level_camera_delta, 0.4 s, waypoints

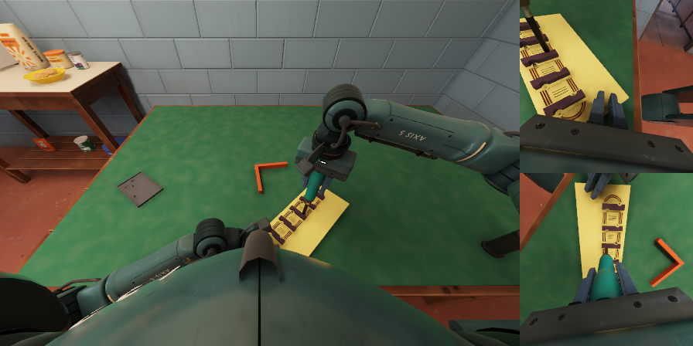R 138 349 272, 1 100 1, -86 0 50, 35. L 60 487 141, 77 64 0, 0 0 -100, 10. Base. Head 0 48. Camera 514, 0 74 67, 100 0 0

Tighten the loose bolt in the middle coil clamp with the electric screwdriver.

R500510499500500500466 L500504500500500501501 B500500500 E499500
